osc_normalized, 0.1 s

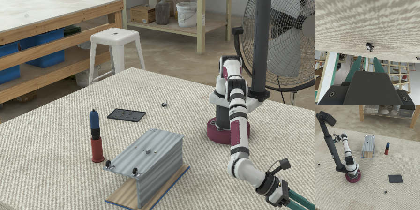R 371 489 58, -36 78 -51, -90 -43 -1, 37. Camera 1475 824 887, -71 -57 -41, -61 79 -3

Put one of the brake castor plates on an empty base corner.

[-0.002, 0.005, 0.001, 0.000, 0.000, 0.000, 0.09]
